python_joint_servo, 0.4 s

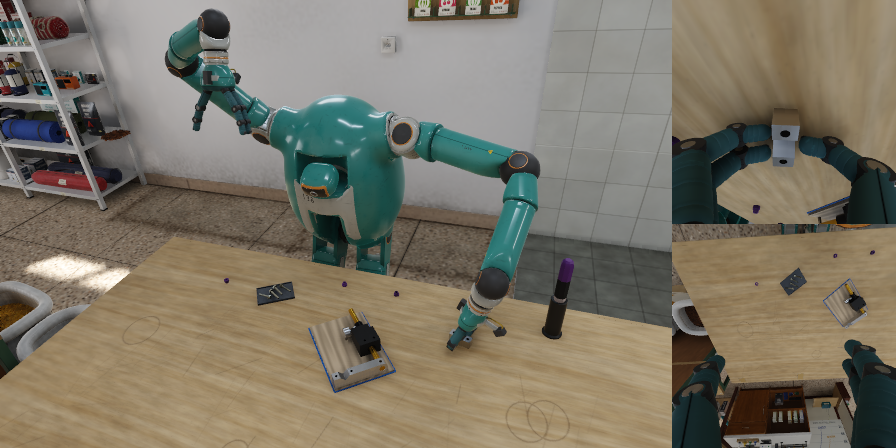R joints -26 146 87 96 -52 100 151, 344 -160 542, 26 0 -96, 0 100 0, 126, tips 0 -75 146, 12 74 147, -12 74 147. L joints 46 86 -69 87 -67 59 -19, 357 458 4, -10 -29 -95, 94 -33 0, 26, tips 0 23 130, 12 -20 130, -12 -20 130. Torso joints 476. Base. Camera 1221 555 906, -77 -37 -53, -38 92 -9
right.servo_j([-0.452, 2.557, 1.521, 1.684, -0.905, 1.751, 2.642])
right.gripper.move(0.126)
right.move_thumb(0.000, -0.075, 0.146)
right.move_index(0.012, 0.074, 0.147)
right.move_middle(-0.012, 0.074, 0.147)
left.servo_j([0.806, 1.505, -1.201, 1.515, -1.177, 1.038, -0.337])
left.gripper.move(0.026)
left.move_thumb(0.000, 0.023, 0.130)
left.move_index(0.012, -0.020, 0.130)
left.move_middle(-0.012, -0.020, 0.130)
torso.move(0.476)
base.move(0.000, 0.000, 0.000)

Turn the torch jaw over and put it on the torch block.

left.servo_j([0.806, 1.504, -1.201, 1.515, -1.177, 1.038, -0.338])
left.gripper.move(0.013)
left.move_thumb(0.000, 0.017, 0.130)
left.move_index(0.012, -0.012, 0.130)
left.move_middle(-0.012, -0.012, 0.131)
